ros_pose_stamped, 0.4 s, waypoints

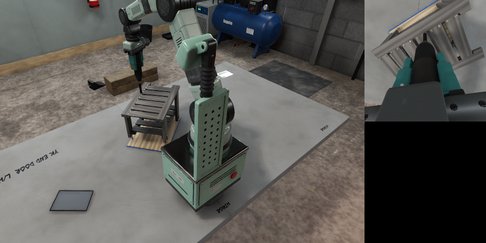R 508 -32 1129, 0 0 -100, 34 -94 0, 37. Camera -491 473 1644, 63 -48 -61, -62 -79 -2
pose: {position: {x: 0.5077, y: -0.0322, z: 1.1288}, orientation: {x: 0.985, y: 0.171, z: -0.003, w: 0.001}}
gripper: {position: 0.0370}

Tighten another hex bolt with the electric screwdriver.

pose: {position: {x: 0.5069, y: -0.0326, z: 1.1264}, orientation: {x: 0.985, y: 0.171, z: -0.002, w: 0.001}}
gripper: {position: 0.0272}
